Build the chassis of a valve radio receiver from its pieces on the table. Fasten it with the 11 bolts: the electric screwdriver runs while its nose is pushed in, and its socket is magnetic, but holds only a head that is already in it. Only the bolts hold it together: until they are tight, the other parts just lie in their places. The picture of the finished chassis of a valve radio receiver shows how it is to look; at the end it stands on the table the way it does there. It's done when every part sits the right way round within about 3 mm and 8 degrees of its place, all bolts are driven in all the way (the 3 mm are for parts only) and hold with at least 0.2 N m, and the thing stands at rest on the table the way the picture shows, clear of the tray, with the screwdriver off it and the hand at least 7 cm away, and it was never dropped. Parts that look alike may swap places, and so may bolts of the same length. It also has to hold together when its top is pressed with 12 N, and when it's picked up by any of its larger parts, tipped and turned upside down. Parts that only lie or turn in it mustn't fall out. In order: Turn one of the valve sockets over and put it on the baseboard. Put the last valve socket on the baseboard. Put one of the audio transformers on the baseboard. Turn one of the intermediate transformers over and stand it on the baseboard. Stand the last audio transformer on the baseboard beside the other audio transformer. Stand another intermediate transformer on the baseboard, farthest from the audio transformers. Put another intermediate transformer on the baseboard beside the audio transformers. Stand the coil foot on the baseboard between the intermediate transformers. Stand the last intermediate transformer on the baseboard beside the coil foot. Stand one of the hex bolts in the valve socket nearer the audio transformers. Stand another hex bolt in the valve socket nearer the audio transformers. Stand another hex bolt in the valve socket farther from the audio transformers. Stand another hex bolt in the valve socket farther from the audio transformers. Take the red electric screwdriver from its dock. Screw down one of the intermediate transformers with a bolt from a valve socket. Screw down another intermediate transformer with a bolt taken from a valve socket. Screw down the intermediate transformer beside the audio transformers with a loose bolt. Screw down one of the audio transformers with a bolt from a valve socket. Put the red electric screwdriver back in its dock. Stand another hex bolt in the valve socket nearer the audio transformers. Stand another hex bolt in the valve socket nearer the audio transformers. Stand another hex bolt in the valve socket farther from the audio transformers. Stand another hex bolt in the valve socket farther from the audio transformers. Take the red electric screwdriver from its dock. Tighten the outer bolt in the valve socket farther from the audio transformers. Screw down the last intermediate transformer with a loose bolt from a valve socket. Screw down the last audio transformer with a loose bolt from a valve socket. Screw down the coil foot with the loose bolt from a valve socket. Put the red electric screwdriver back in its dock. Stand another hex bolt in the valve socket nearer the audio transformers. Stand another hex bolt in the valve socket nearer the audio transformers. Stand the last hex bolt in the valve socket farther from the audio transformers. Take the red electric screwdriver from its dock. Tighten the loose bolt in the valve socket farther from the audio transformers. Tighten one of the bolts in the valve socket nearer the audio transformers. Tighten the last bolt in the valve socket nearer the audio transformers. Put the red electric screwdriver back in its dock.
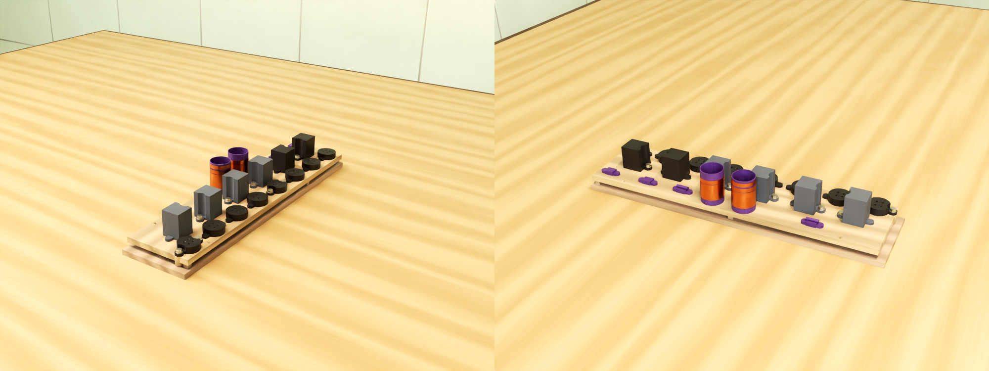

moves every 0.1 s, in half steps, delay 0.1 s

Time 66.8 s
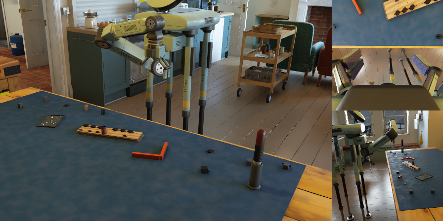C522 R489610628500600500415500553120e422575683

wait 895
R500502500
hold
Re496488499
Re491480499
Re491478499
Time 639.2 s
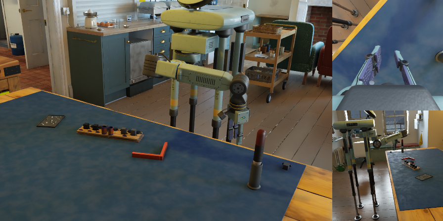C522 R580655557508599514535510407035e492588584

R599498468501462489500
R595498463501464489500
R590498458499466490500
R592498457498466488500
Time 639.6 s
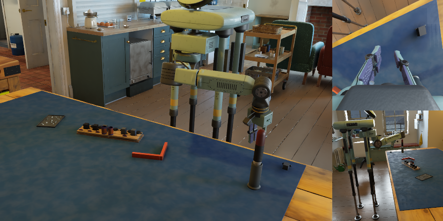C522 R603654550511597519563508423035e517595575

R594498459498466488500
R584500460499470490500
R572506461497476490500
R550524472498484492500
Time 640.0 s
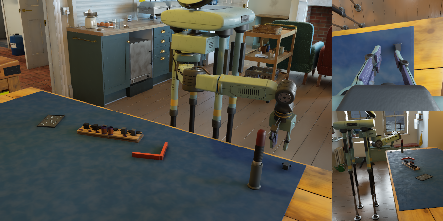C522 R620654542513596523579503439035e534598574

R528538483497490497500
R509546489
R500544494498500499500
R497540497
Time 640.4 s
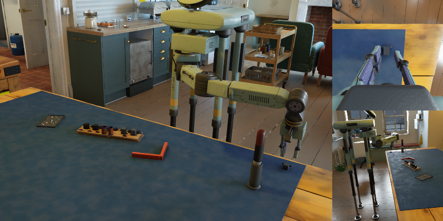C522 R628661538514596523584501446035e544603574

R497532497
R499518498
R500506500
hold
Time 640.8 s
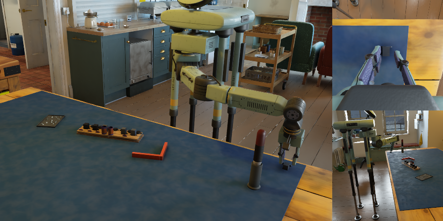C522 R627668537515596523584500446035e543607574

hold
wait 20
R496508499
R491518499
R492524500
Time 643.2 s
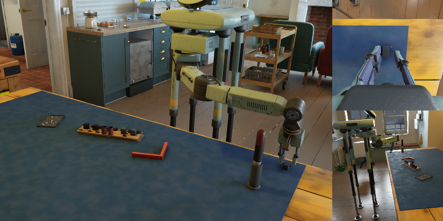C522 R627668537515596522584500446035e543607574

R496522501
R498512501
R500504500
R500500500502500499477
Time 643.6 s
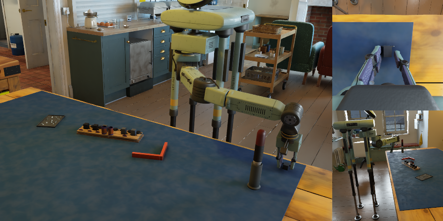C522 R626673537515596523584500446035e542609574

hold
hold
hold
hold
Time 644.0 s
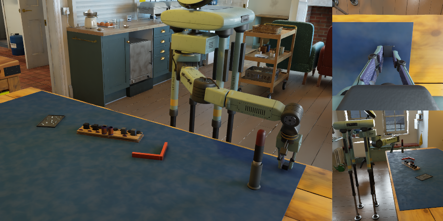C522 R626673537515596523584500446020e542609574

hold
hold
hold
hold
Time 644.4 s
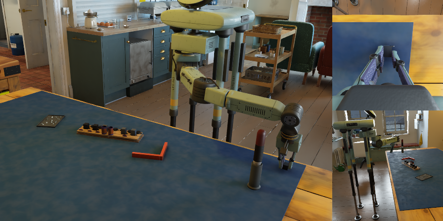C522 R626673537515596523584500446020e542609574

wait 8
R500492500
R502478499
R502466501489500505500
R504464505474500516500
R505472509458500527500
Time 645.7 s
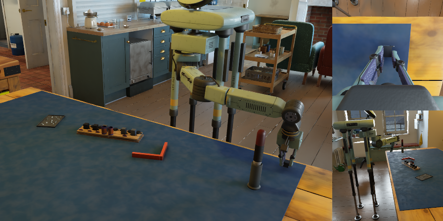C522 R626669537513597520584500446020e542606574

R507486510448500535500e531442513
R509496510442500537500
R509500510439500540500
R510498512439500540500
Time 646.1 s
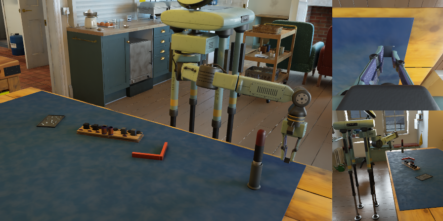C522 R628665539490598484584500446020e548594576

R510496512439500540500
R512496511439500540500
R509496510440500537500
R509502510452500529500
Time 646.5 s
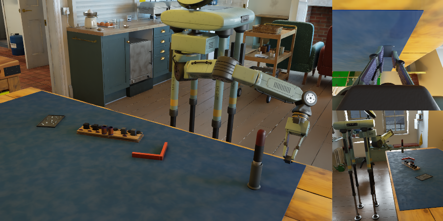C522 R630664542464574443585500447020e567589584

R507518508468500520500
R503528503485502511500
R501530502
R501522502
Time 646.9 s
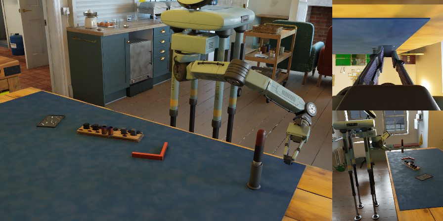C522 R631667543454550427584499446020e579594590

R500510500
hold
hold
hold
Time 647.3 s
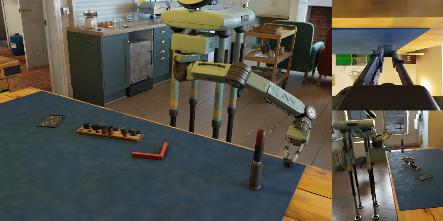C522 R631670543454550427584499446020e580596590

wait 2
R500504500
R500510500
R500512500
R498508501
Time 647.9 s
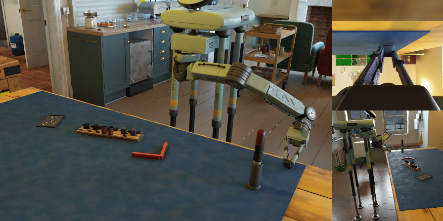C522 R631671543454550427584500446020e580597590

R498504501
hold
R500500500
hold
R500500500500500500500
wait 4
R500500500500500500515
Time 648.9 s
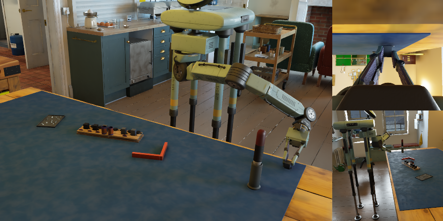C522 R631672543454550427584499446020e580597590

R500500500500500500511
hold
hold
hold
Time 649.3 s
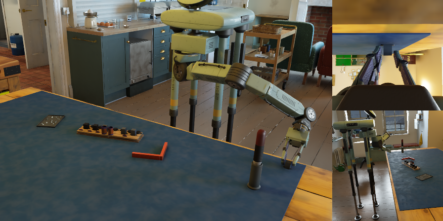C522 R631672543454550427584499446031e580597590

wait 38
R500498500
R500486500
R500472500502500499504
R499466498516500491500
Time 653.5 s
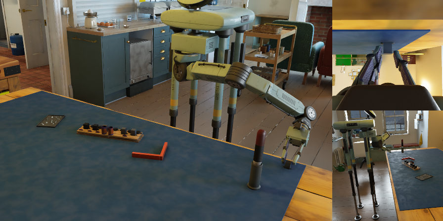C522 R631670543454550427584499446031e580597590

R496468495535500479500
R495478491551500468500
R495490491559500461500
R495498491565500459500
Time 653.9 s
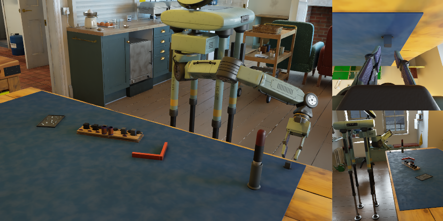C522 R631664542465576445584500446035e569590585

R496500493565500459500
R496500493563500460500
R496500493557500462500
R497510497537500476500
